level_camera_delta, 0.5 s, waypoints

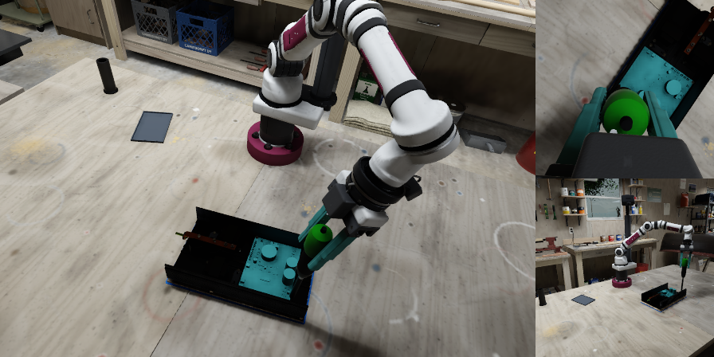R 105 441 279, -36 93 -6, -25 -4 97, 37. Camera 1432, 6 72 69, 100 -8 0

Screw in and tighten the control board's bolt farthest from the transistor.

R535517486507499523483
